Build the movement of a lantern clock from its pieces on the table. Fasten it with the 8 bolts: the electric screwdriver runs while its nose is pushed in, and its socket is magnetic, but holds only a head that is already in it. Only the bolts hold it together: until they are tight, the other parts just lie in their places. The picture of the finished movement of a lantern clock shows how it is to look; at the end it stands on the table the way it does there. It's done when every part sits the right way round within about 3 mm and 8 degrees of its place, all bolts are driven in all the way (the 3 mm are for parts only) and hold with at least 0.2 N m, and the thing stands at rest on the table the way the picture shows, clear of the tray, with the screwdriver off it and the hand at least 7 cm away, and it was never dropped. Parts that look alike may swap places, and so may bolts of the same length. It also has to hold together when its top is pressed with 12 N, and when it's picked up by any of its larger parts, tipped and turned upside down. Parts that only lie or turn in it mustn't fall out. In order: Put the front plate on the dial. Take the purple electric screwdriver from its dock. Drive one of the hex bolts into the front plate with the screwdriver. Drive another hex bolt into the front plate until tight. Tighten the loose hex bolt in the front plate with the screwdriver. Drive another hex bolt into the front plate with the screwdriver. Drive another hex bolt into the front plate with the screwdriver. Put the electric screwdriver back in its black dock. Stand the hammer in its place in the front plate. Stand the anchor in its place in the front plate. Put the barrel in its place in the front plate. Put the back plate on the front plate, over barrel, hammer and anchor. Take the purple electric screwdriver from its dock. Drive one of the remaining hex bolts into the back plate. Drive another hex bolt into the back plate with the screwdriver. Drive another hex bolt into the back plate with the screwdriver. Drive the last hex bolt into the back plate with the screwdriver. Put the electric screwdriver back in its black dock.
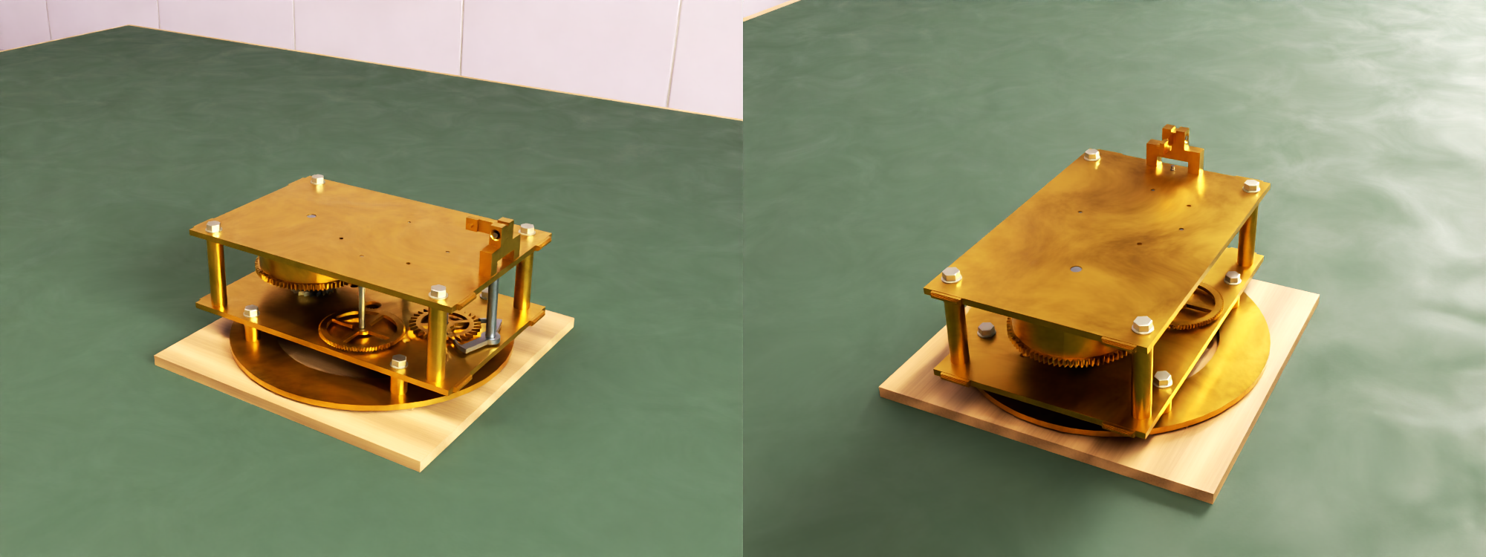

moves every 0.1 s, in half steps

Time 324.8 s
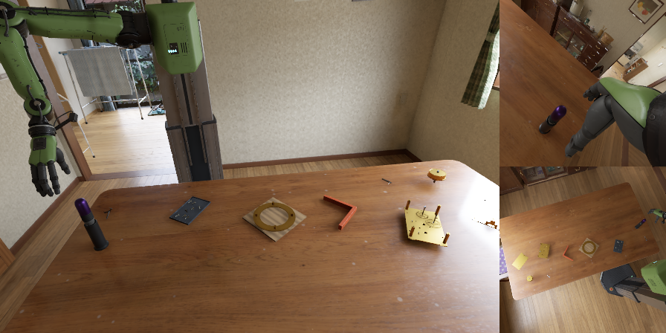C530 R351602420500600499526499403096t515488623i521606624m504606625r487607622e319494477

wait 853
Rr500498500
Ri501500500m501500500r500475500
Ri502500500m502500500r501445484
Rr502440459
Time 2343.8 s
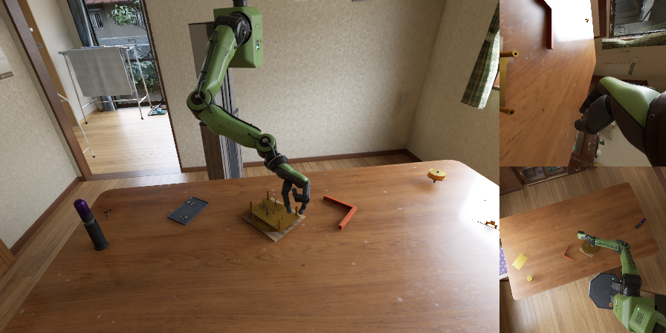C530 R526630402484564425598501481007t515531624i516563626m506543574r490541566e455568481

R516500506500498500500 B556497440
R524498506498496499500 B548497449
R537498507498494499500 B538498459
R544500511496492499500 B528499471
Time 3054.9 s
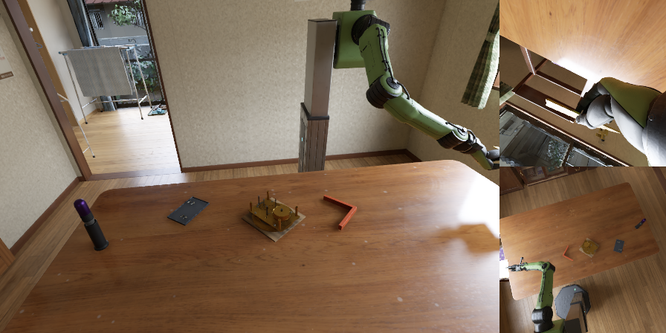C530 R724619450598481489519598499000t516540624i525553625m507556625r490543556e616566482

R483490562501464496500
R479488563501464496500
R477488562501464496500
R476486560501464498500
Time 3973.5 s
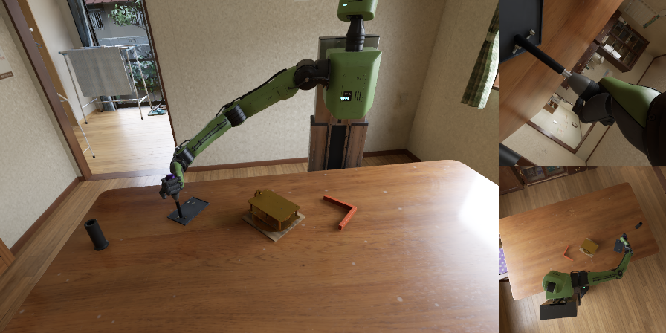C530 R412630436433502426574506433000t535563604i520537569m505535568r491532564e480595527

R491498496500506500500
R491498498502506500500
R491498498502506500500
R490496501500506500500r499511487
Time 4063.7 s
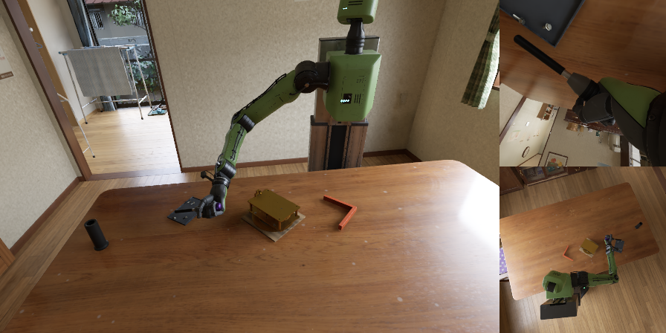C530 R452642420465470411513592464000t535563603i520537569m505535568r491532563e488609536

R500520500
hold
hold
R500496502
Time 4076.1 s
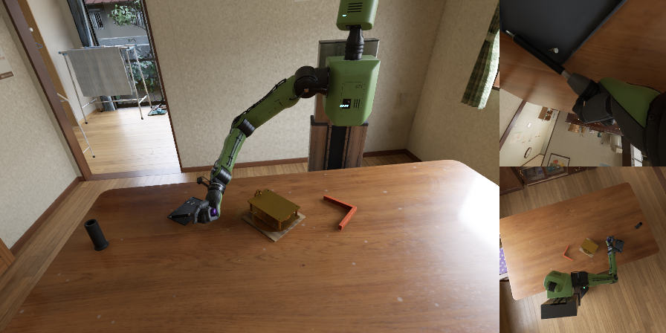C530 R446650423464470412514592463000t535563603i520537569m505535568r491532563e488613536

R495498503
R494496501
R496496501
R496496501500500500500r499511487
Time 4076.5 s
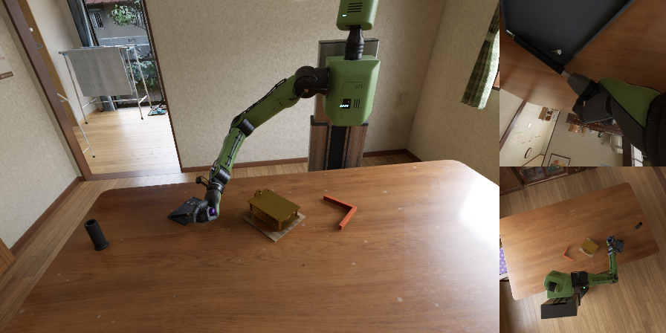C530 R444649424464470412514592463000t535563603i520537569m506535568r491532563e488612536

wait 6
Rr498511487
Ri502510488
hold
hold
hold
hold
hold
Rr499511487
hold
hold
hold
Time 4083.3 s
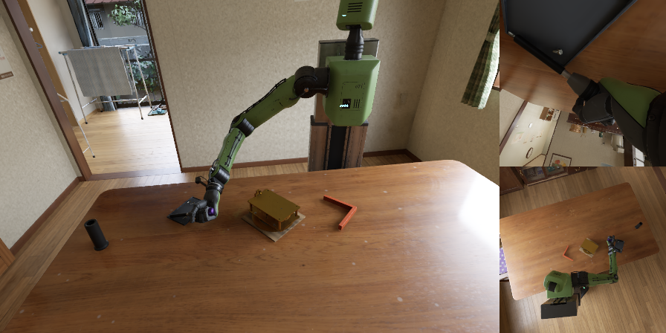C530 R444649424463470412514592463000t535563603i520537569m506535568r491532563e488612535

R508496500502498500500
R500498502i502510488r498511487
R495496503500498502500
R495498503
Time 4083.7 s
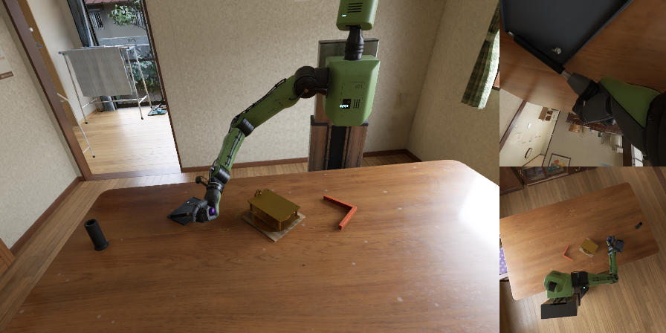C530 R444649424464470412514592463000t535563603i520537569m506535568r491532563e487612536

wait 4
Rr499511487
hold
hold
Ri501510489
hold
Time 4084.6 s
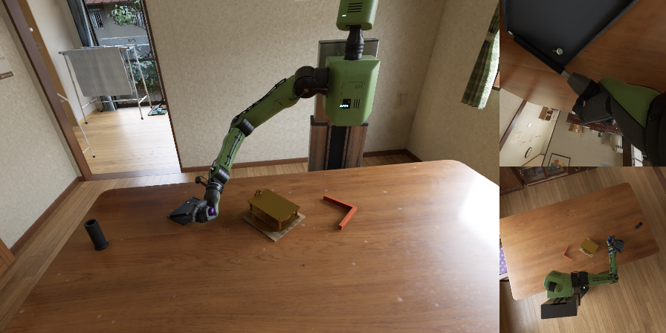C530 R444649424464470412514592463000t535563603i520537569m506535568r491532563e487612536

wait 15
Rr500511487
Ri501510488
hold
Rr499511487
hold
hold
hold
hold
hold
hold
hold
hold
hold
Rr498511487
hold
hold
hold
hold
hold
Rr499511487
hold
hold
hold
hold
hold
hold
hold
hold
hold
hold
hold
hold
hold
hold
R498498500502502500500
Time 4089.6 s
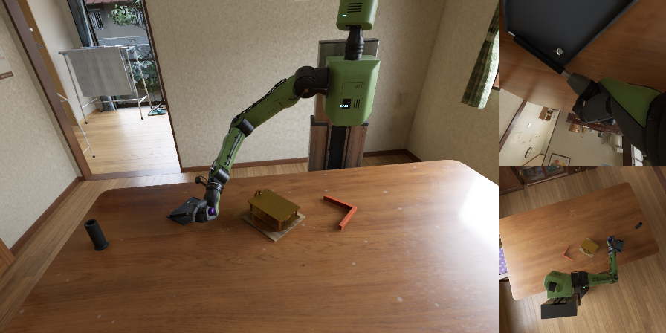C530 R444649424464470412514592463000t535563603i520537569m506535568r491532563e487612536

R494498500502506500500
R493498498502506500500
hold
Rr500511487
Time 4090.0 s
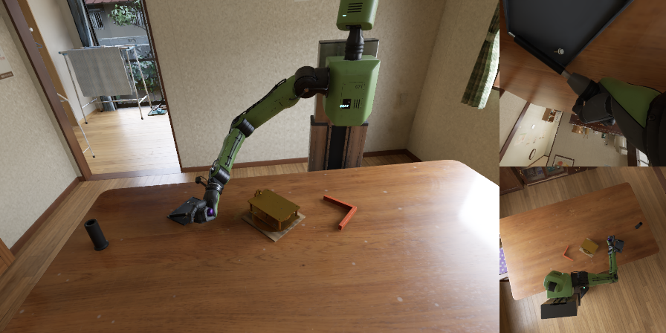C530 R442649423461470413513592463000t535563603i520537569m506535568r491532563e488613535

Rm499511491
hold
Rr499511487
R505500503
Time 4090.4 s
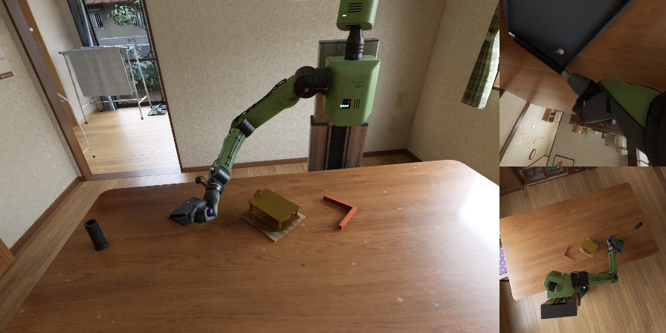C530 R442649423461470413513592463000t535563603i520537569m505535568r491532563e488613535

R513500501
R515498500502498501500
R510496499502500501500
R502496501
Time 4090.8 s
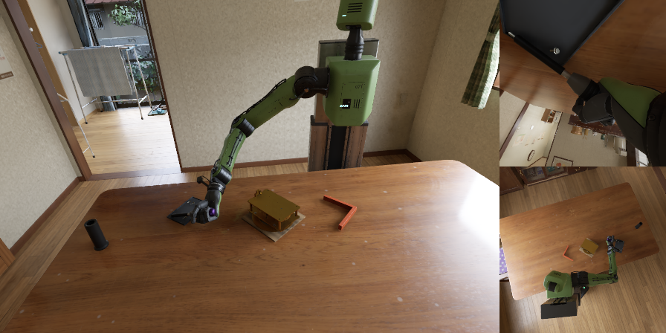C530 R444649423461471413512592464000t535563603i520537569m505535568r491532563e488613535

R497496503
R495496503
Rm500512491
hold
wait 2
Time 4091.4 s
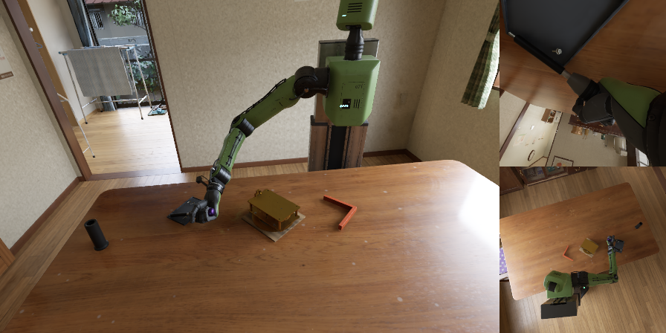C530 R443649423461471413512592464000t535563603i520537569m505535568r491532563e488612535

Rr498511487
hold
hold
hold
hold
hold
hold
Rm500512491r499511487
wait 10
Ri502510488
Rr500511487
hold
hold
hold
hold
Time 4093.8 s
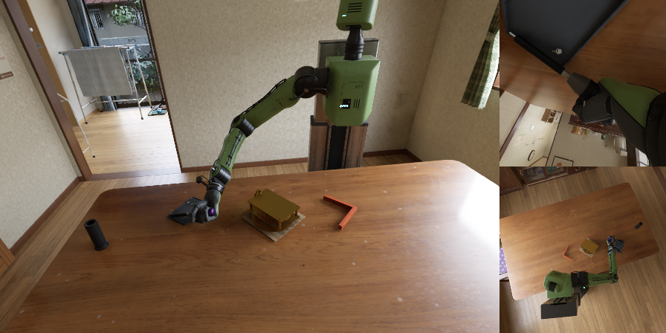C530 R443649423461471413513592464000t535563603i520537569m506535568r491532563e488612535

hold
Rr499511487
hold
hold
hold
Ri501510488r498511488
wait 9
Rr499511487
hold
hold
hold
hold
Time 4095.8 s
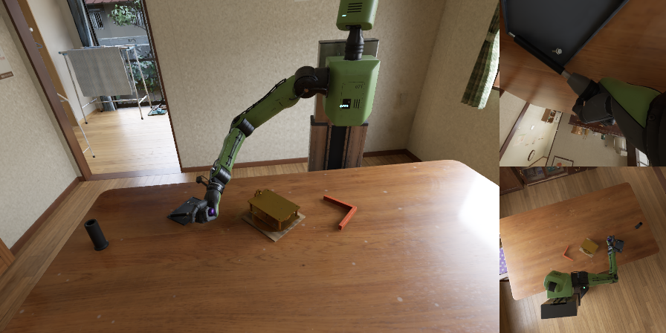C530 R443649423461471413512592464000t535563603i520537569m505535568r491532563e488612535

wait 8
Ri501510488
hold
R500498502
R497498503m500512491
R494498501500500500500
R496498501
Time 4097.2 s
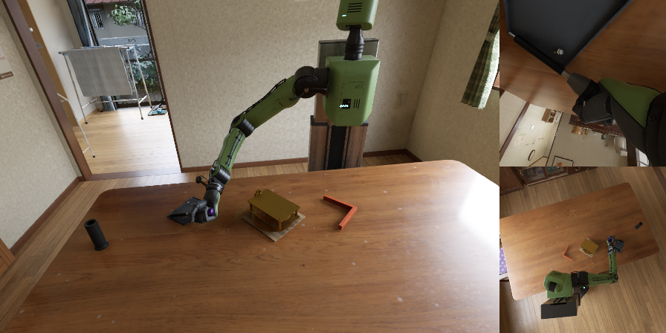C530 R443649423461471413512592463000t535563603i520537569m506535568r491532563e487612535

hold
hold
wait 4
R502498501
R511498501502500500500
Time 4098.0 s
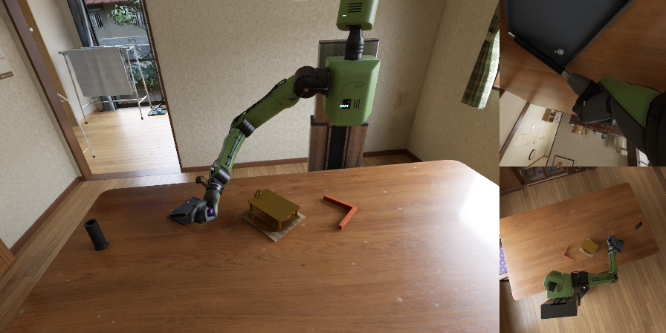C530 R443649423461471413512592463000t535563603i520537569m506535568r491532563e488613535

R515498500
R510498499502500500500
R502498501
R497496503r500511487
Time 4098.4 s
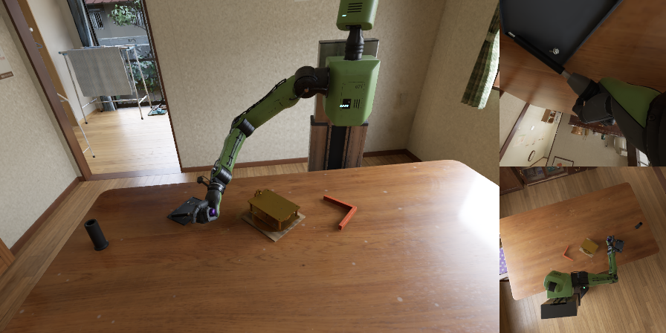C530 R444649423460471413513592464000t535563603i520537569m506535568r491532563e488613535

R495496503
hold
hold
hold
Rr499511487
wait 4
Rr498511487
hold
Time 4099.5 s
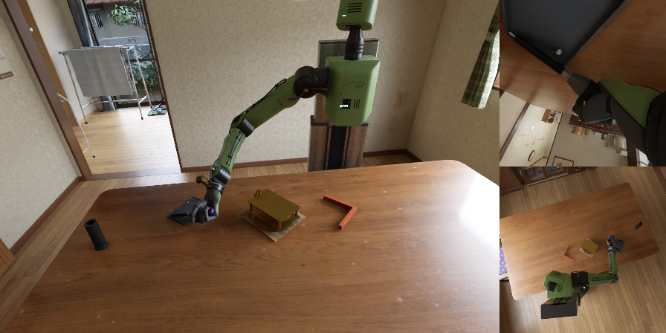C530 R443649423461471413513592464000t535563603i520537569m506535568r491532563e487612535

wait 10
Rr499511487
hold
hold
hold
hold
hold
hold
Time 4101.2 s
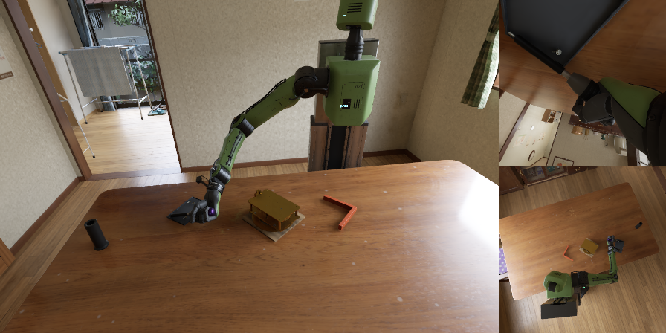C530 R443649423461471413513592464000t535563603i520537569m506535568r491532563e487612535

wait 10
Rr500511488
hold
hold
hold
Rm499512491
Rr499511487
hold
hold
hold
hold
hold
Rr498511487
hold
Rm500512491
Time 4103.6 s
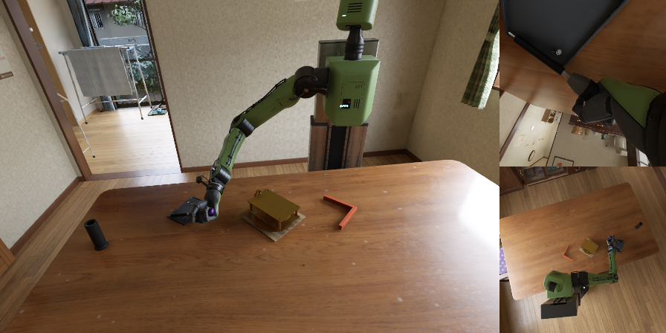C530 R443649423461471413513592464000t535563603i520537569m505535568r491532563e487612535

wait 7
Rr499511487
R496496501
R492498502500500500500
R494498501m500512491
hold
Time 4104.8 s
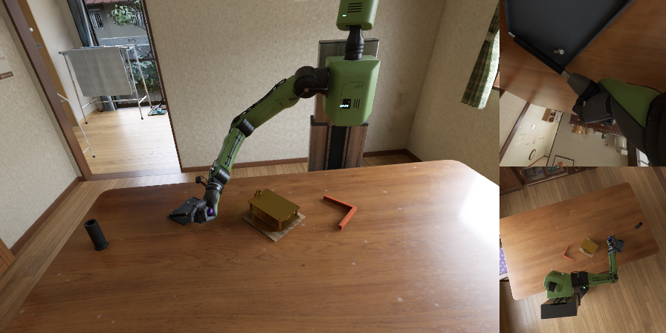C530 R442649423460471413513592463000t535563603i520537569m505535568r491532563e487612535

hold
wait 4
Rr500511488
R507498502
R513500501
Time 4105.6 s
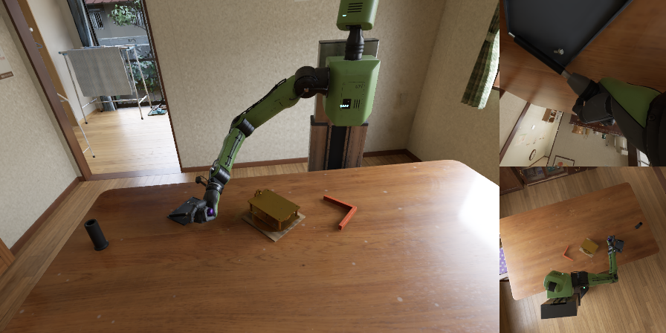C530 R443649423460471413513592463000t535563603i520537569m505536568r491532564e487612535

R513498501i502509488
R506496500
R499496502
R495496503r499511487
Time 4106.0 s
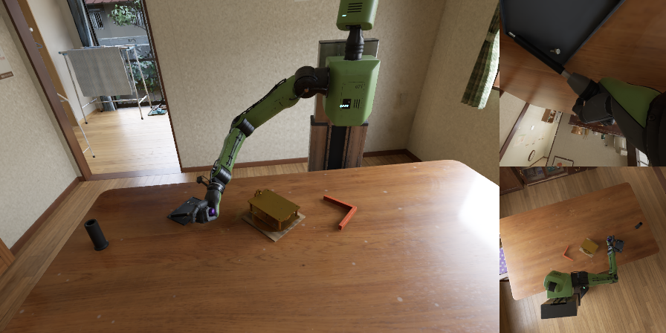C530 R444649423461471413513592464000t535563603i520537569m506535568r491532564e488613535

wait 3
Rr498511487
hold
hold
Ri501510488
hold
R500498502
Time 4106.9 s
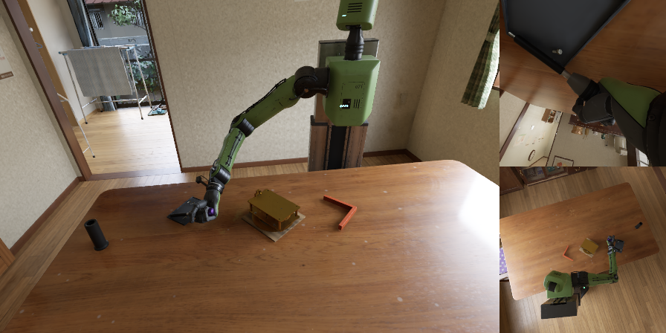C530 R443649423461471413513592464000t535563603i520537569m505535568r491532563e487612535

hold
hold
hold
hold
hold
hold
hold
hold
hold
hold
Ri501510488
Rr499511487
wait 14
Rr500511488
hold
hold
hold
hold
Rr499511487
hold
